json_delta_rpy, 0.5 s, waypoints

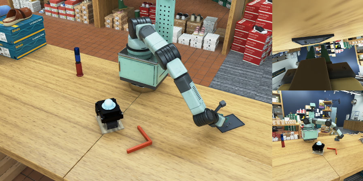R 137 538 38, -81 30 -50, -35 -94 0, 24. Camera 1320 670 973, -72 -40 -57, -48 88 0

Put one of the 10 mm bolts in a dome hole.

{"arm": {"position": {"x": 0.3, "y": 0.2, "z": -10.6}, "rotation": {"roll": 0.0, "pitch": 0.0, "yaw": 2.5}, "grip": 0.13}}
